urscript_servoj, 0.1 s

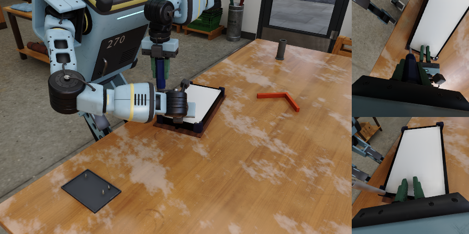R joints 96 39 -85 88 -56 69 -86, 460 -91 48, -39 67 -64, 86 50 0, 16. L joints 128 -8 -89 85 99 -90 25, 406 -133 205, 0 -1 -100, 92 38 -1, 30. Torso joints 380. Base. Camera 1008 -854 645, -50 67 -55, 80 60 0
servoj([1.6710, 0.6838, -1.4834, 1.5321, -0.9807, 1.1975, -1.4988]) # right
rq_move(219) # right
servoj([2.2337, -0.1350, -1.5497, 1.4762, 1.7263, -1.5782, 0.4368]) # left
rq_move(186) # left
set_torso([0.380])
set_base([0.000, 0.000, 0.0000])

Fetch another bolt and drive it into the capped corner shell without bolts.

servoj([1.6707, 0.6827, -1.4840, 1.5303, -0.9821, 1.1971, -1.4997]) # right
servoj([2.2309, -0.1363, -1.5557, 1.4768, 1.7207, -1.5757, 0.4369]) # left
rq_move(255) # left
